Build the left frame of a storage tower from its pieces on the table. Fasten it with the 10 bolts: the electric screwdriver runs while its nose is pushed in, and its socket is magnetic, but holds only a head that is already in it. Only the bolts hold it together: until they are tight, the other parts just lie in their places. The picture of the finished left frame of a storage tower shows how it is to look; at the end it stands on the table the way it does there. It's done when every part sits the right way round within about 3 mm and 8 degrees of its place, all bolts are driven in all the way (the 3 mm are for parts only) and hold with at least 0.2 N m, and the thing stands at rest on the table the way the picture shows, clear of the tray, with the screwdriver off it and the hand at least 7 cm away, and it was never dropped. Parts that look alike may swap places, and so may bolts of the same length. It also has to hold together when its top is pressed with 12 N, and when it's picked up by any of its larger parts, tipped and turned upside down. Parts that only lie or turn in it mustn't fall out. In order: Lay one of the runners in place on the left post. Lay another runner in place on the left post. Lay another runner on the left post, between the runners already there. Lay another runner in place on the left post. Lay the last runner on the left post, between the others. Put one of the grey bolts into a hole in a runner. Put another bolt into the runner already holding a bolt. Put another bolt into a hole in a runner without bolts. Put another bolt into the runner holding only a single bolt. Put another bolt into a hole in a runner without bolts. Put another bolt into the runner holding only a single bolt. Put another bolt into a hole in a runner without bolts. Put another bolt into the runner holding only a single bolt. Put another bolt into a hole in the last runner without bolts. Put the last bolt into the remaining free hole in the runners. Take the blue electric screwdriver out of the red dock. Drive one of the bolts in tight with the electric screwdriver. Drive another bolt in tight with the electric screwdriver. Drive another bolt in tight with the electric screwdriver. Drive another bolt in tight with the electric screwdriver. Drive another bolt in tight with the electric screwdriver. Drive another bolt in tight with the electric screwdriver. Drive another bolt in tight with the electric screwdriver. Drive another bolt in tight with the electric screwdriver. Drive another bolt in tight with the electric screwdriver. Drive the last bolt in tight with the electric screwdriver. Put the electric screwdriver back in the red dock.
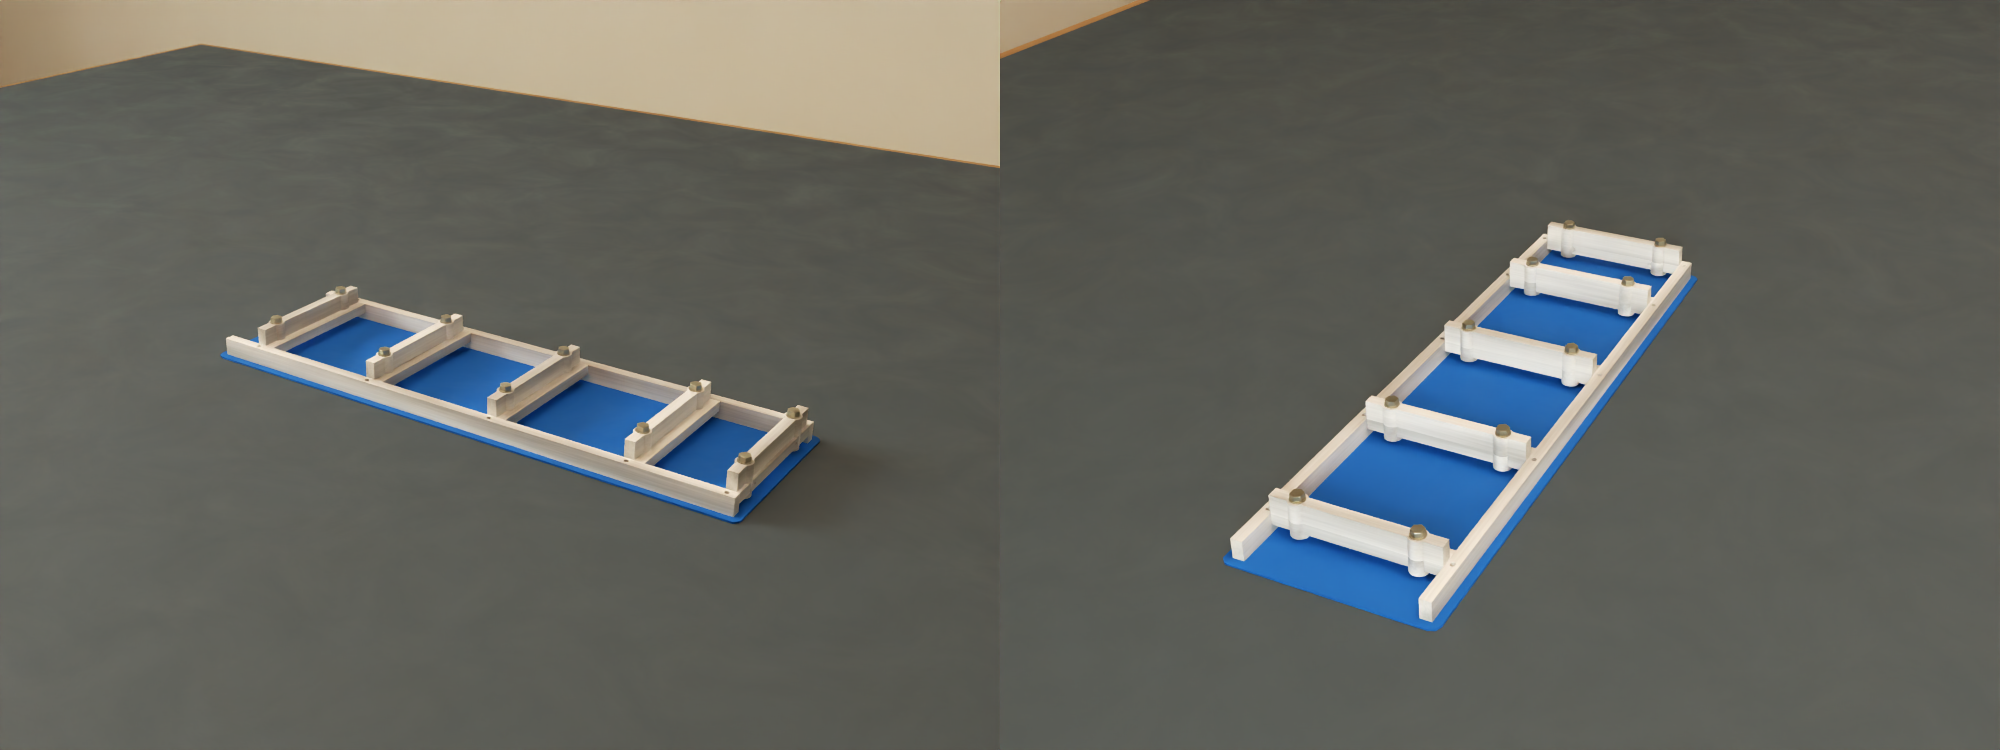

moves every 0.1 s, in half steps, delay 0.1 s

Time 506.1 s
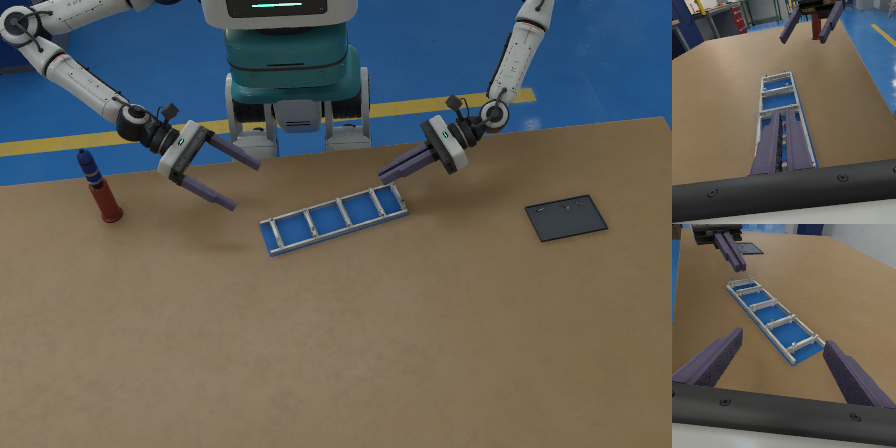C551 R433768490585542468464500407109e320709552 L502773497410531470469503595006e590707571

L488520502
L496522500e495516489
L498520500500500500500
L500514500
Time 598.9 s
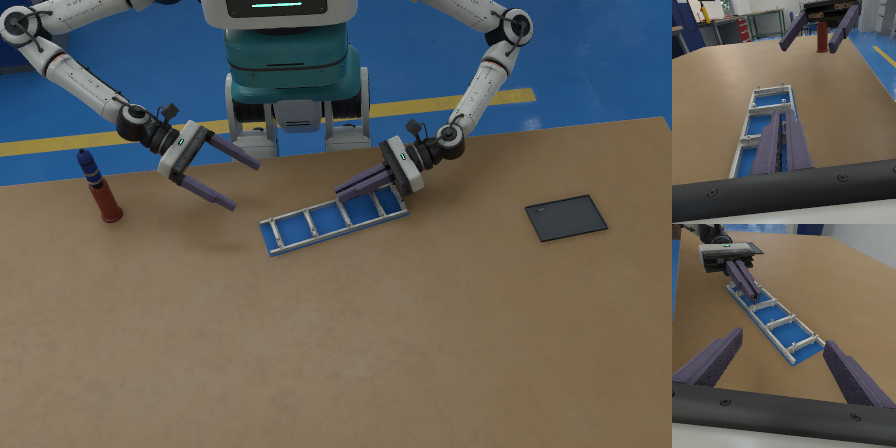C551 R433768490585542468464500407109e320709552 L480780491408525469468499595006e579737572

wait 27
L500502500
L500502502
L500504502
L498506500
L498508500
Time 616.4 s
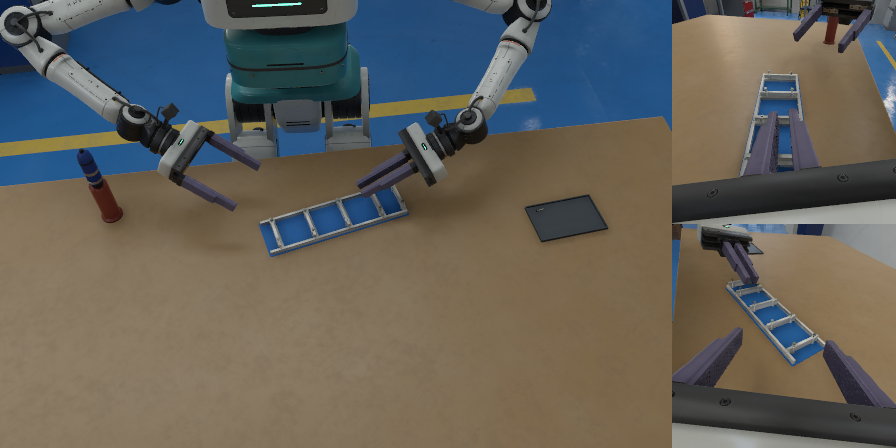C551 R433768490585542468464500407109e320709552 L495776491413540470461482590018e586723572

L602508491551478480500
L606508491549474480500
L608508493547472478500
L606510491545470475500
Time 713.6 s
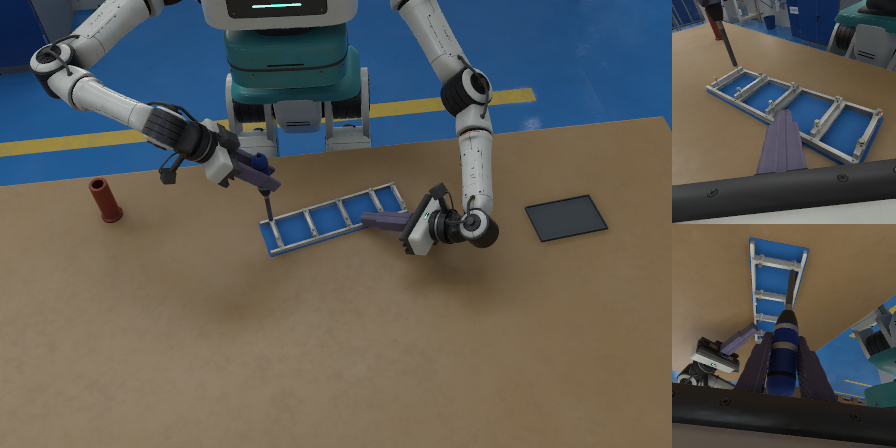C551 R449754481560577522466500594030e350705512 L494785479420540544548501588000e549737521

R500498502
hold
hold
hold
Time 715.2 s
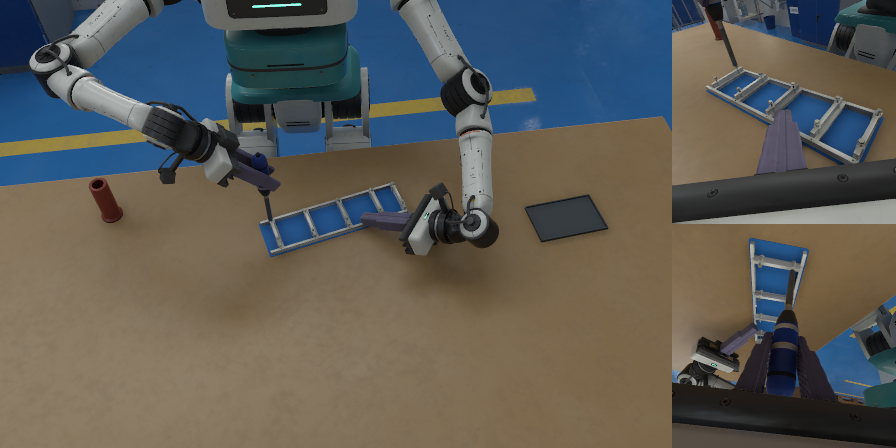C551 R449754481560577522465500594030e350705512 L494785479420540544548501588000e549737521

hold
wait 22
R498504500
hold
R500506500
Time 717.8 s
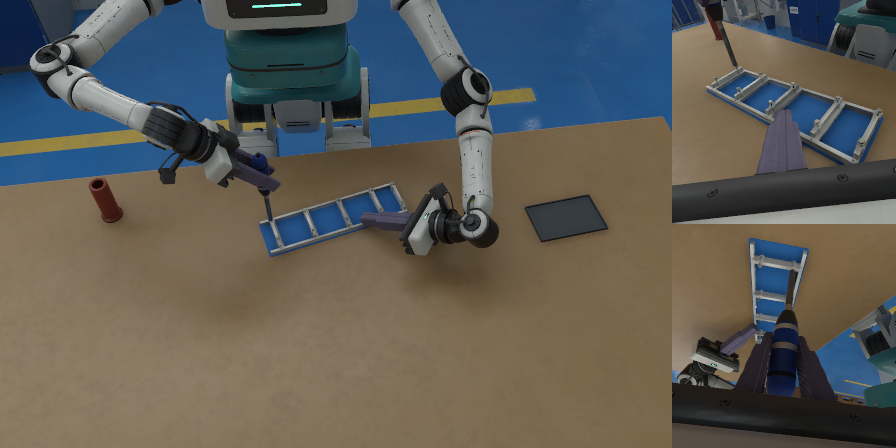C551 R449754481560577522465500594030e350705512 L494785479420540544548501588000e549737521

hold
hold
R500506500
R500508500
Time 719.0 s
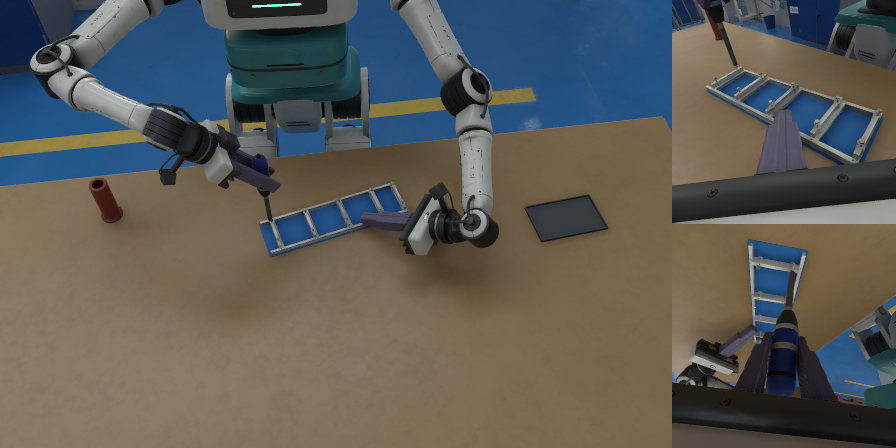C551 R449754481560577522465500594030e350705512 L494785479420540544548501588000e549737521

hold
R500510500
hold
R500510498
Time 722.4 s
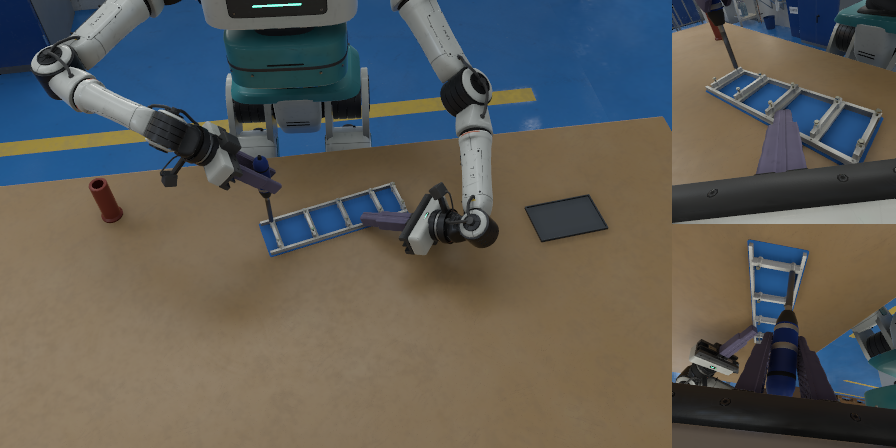C551 R449755481560577522465500594030e350706512 L494785479420540544548500588000e549737521

hold
R500510500
hold
hold
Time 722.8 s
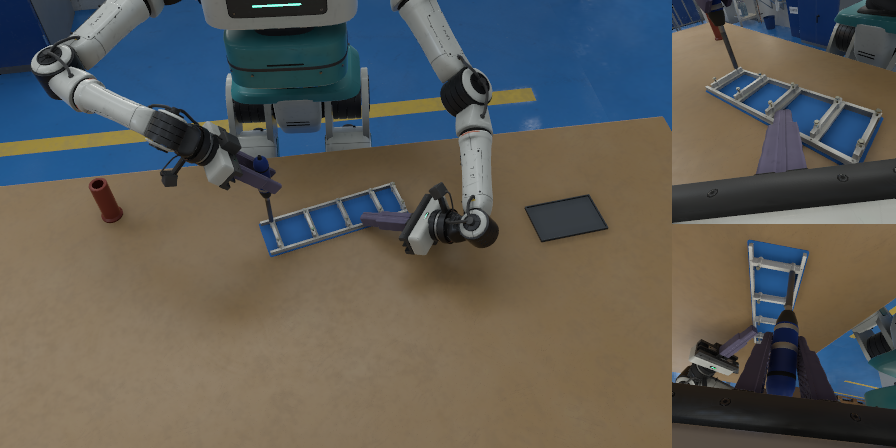C551 R449756481560577522465500594030e350706512 L494785479420540544548500588000e549737521

R500510500
hold
hold
R500510500
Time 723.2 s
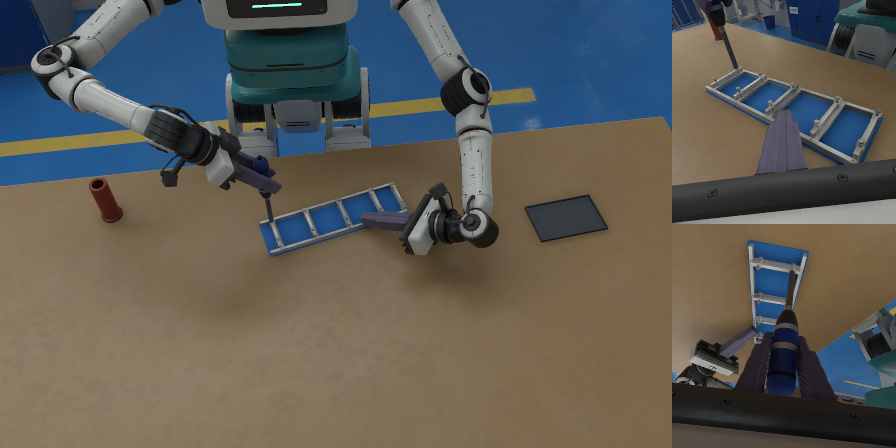C551 R449756481560577522465500594030e350706512 L494785479420540544548500588000e549737521

hold
R500512498
hold
hold
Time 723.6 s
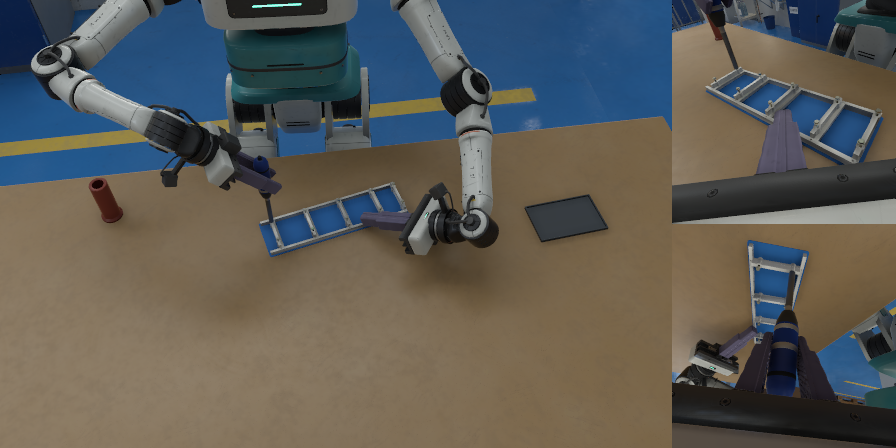C551 R449756481560577522465500594030e350706512 L494785479420540544548500588000e549737521

hold
hold
hold
hold
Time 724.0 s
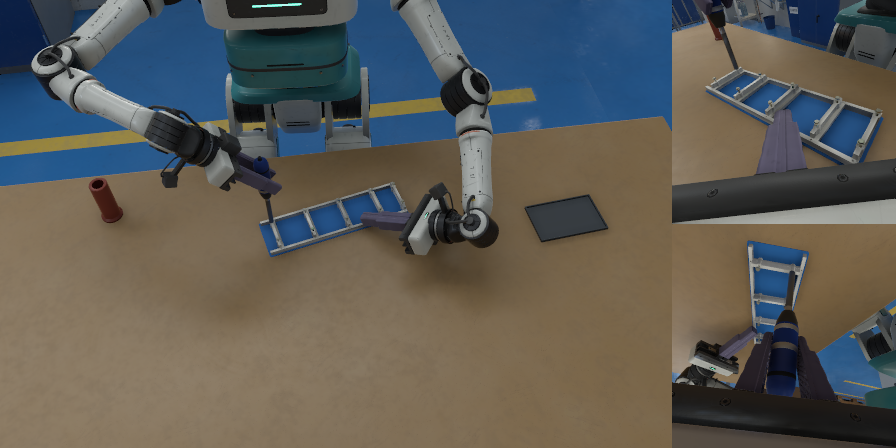C551 R449756481560577522465500594030e350706512 L494785479420540544548501588000e549737521

R500510500
R500512500
hold
hold
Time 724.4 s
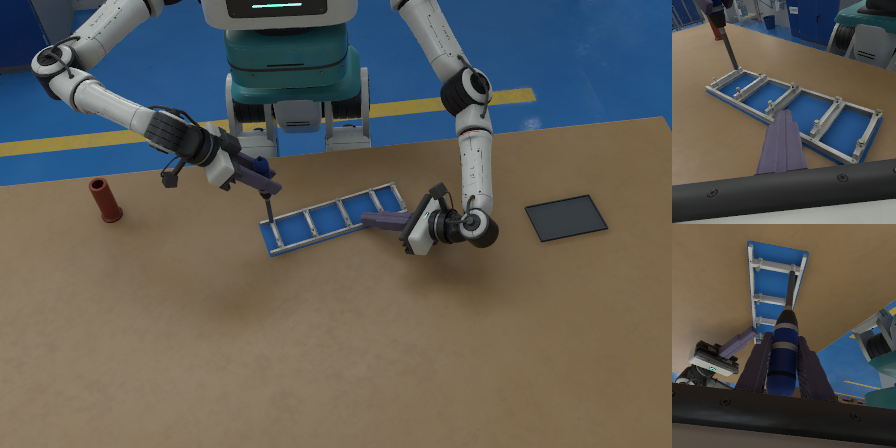C551 R449756481560577522465500594030e350706512 L494785479420540544548500588000e549737521

hold
hold
R500512498
hold
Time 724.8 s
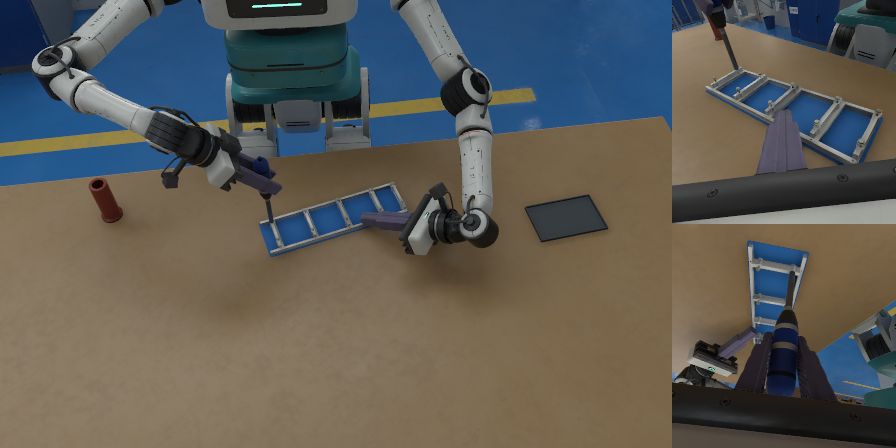C551 R449756481559577522465500594030e350706512 L494785479420540544548501588000e549737521

hold
hold
hold
hold
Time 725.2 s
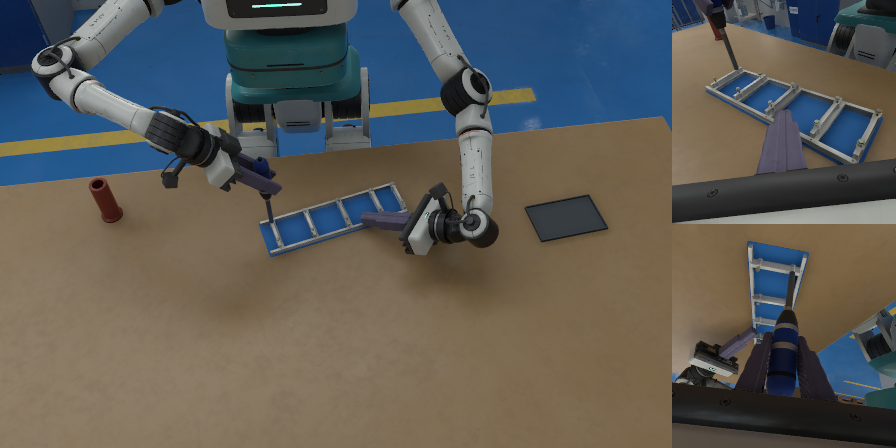C551 R449757481560577522465500594030e350706512 L494785479420540544548501588000e549737521

hold
hold
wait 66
R500508500
R500502500
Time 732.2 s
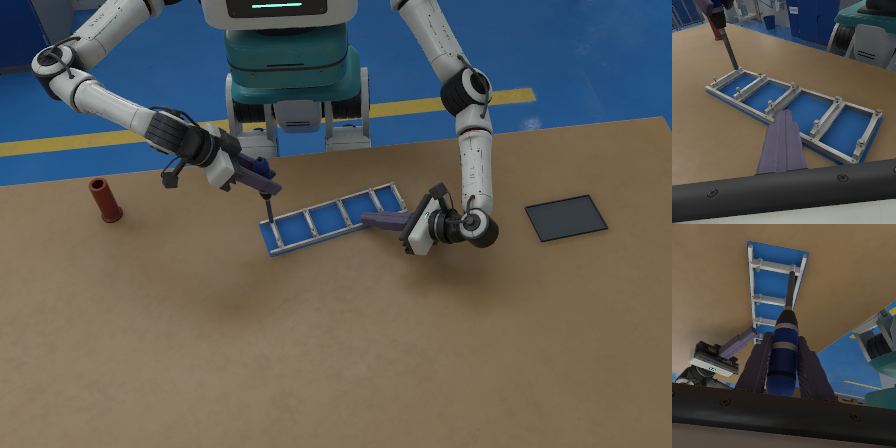C551 R449757481560577522465500594030e350706512 L494785479420540544548501588000e549737521

R500492500
R500480498
R500476498
R502478496
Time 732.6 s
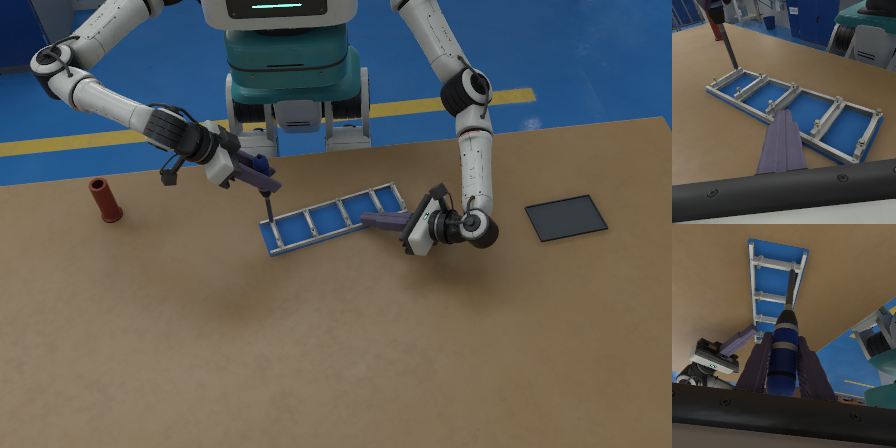C551 R449754481560577522466500594030e350705512 L494785479420540544548500588000e549737521

R508488483
R510494465
R514498451
R517502446
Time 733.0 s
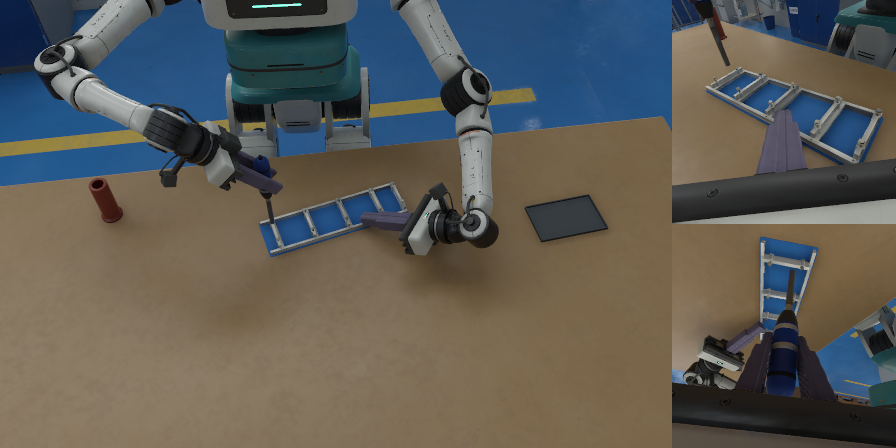C551 R451752476559577522465500594030e353704510 L494785479420540544548500588000e549737521

R513506457
R509508477
R503506490
R500504496
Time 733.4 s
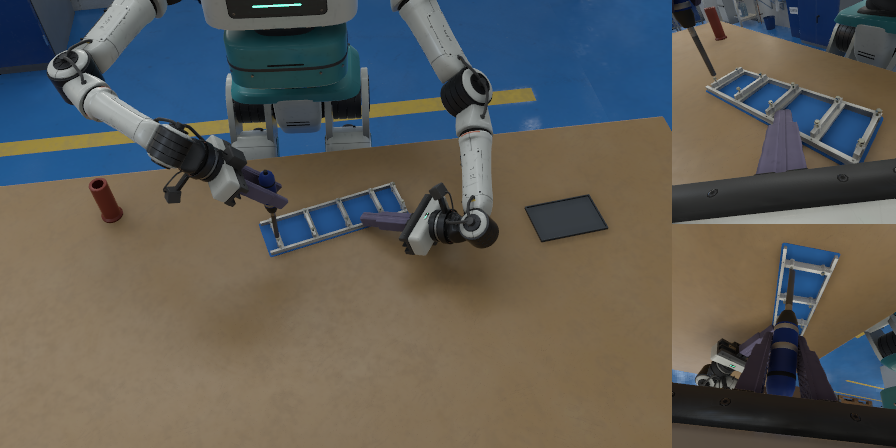C551 R454753468560577522465500594030e360704506 L494785479420540544548500588000e549737521

R500502498
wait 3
R500500498
R500502498
hold
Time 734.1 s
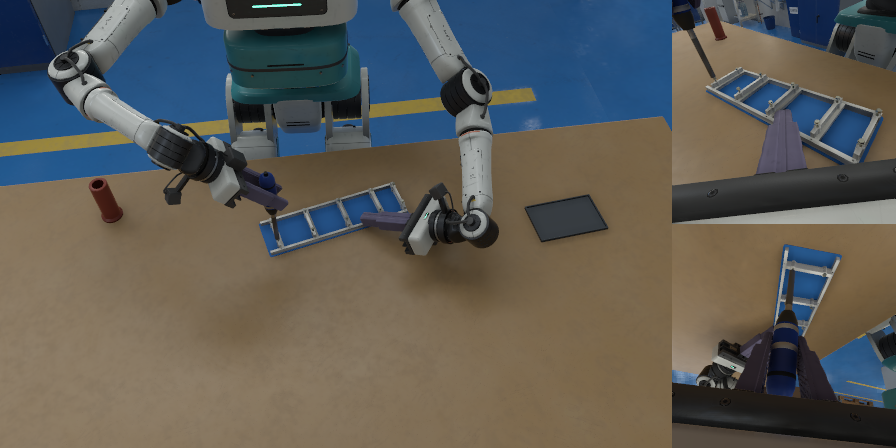C551 R454753468560577522465500594030e360704506 L494785479420540544548500588000e549737521

R502500500
hold
R498500500
hold
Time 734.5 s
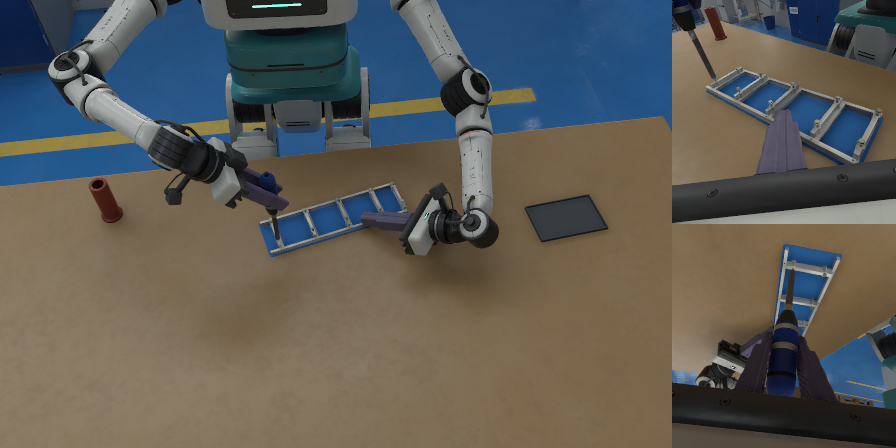C551 R454753468560577522465500594030e360705506 L494785479420540544548500588000e549737521

hold
hold
hold
R500502500
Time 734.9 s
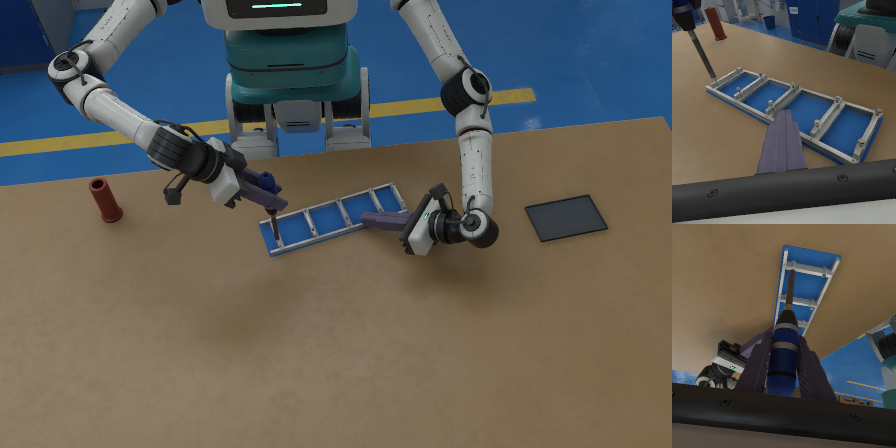C551 R453753468560577522465500594030e360705506 L494785479420540544548500588000e549737521

R500504500
hold
hold
hold
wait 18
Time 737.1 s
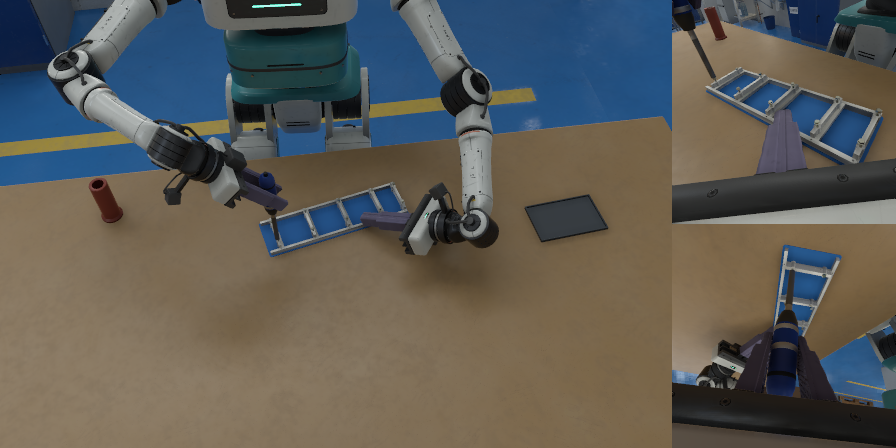C551 R453753468560577522465500594030e360705506 L494785479420540544548500588000e549737521

hold
R500500498
hold
R500498500
R500496500
R502496498
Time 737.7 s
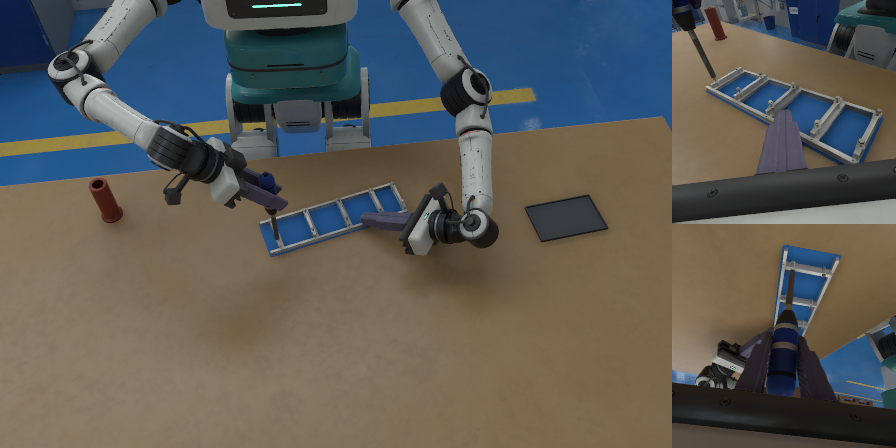C551 R453753468559577522465500594030e360705506 L494785479420540544548500588000e549737521

R502498498
R502500500
hold
hold
hold
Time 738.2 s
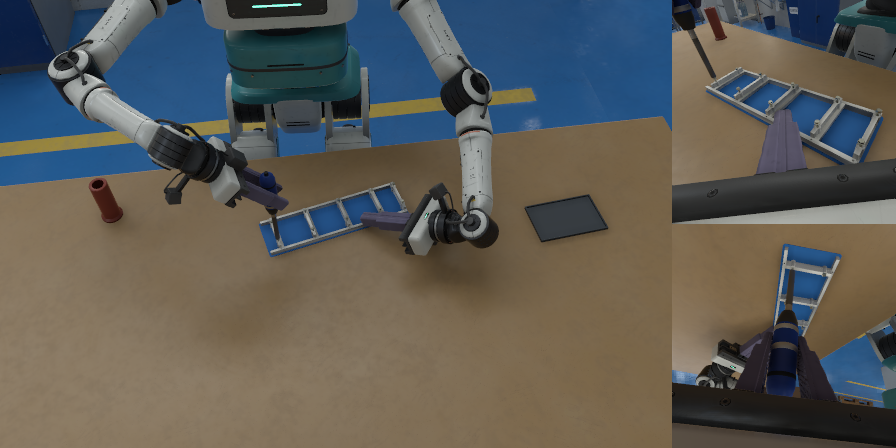C551 R454753468560577522465500594030e360704506 L494785479420540544548500588000e549737521

R500502498
R502502498
R504500500
R502500502
R498500502
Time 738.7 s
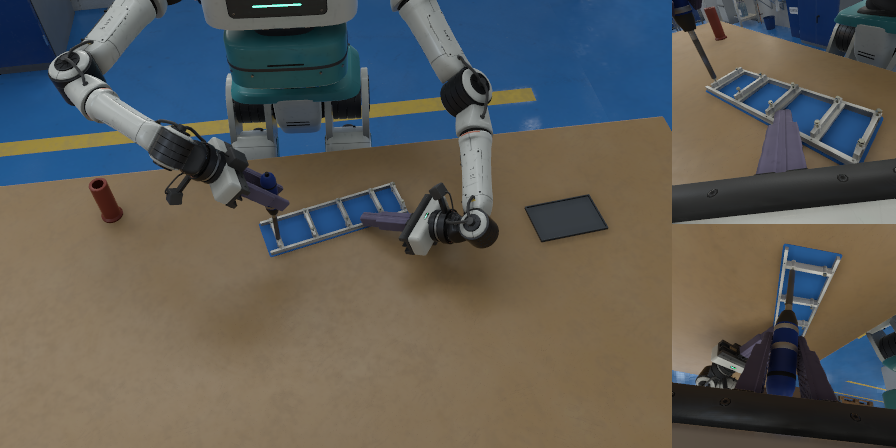C551 R454754468559577522465500594030e360705506 L494785479420540544548500588000e549737521

hold
R498500498
R500500498
hold
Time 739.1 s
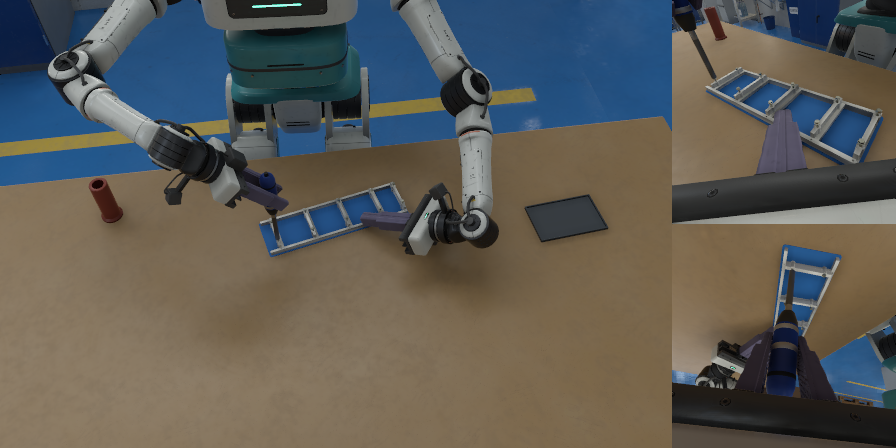C551 R454754468560577522465500594030e360705506 L494785479420540544548500588000e549737521

hold
R500502498
hold
hold
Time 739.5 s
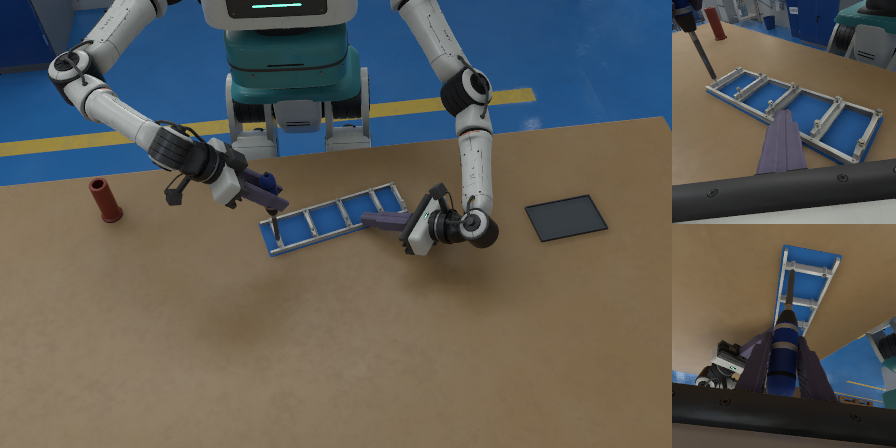C551 R454754468560577522465500594030e360705506 L494785479420540544548500588000e549737521

hold
hold
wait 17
R500500500
R500502502
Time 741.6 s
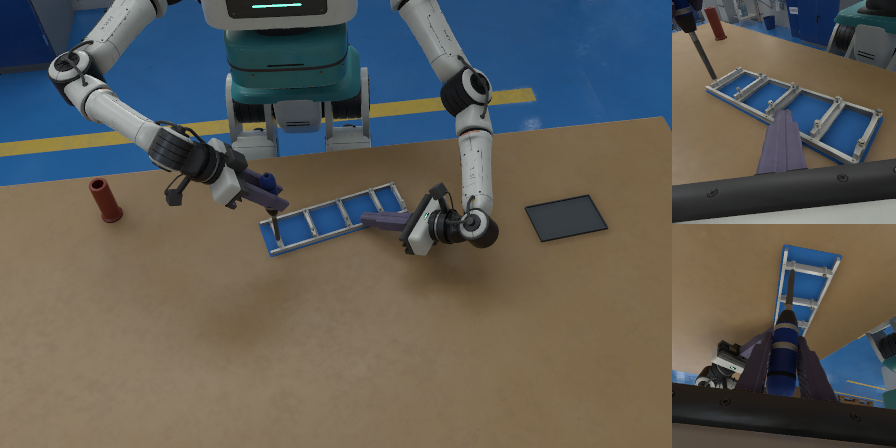C551 R454754468560577522465500594030e360705506 L494785479420540544548500588000e549737521

R500506502
R500508502
R500512502
R500512500
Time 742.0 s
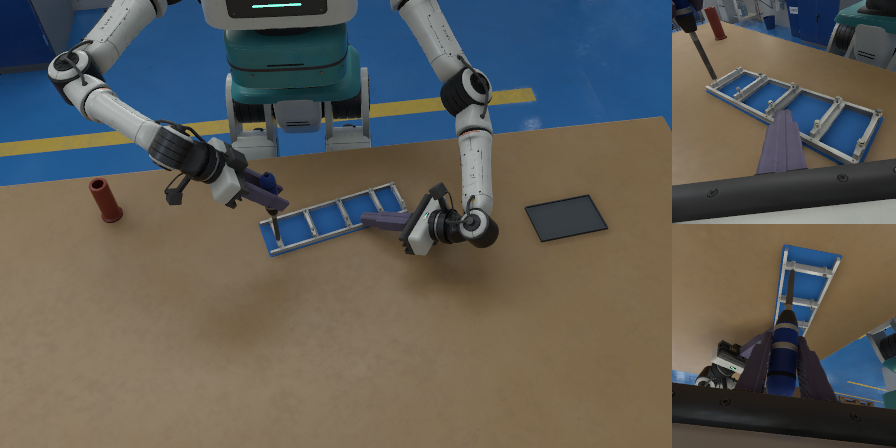C551 R454754468560577521466501594030e360705506 L494785479420540544548500588000e549737521

hold
R500512500
hold
hold
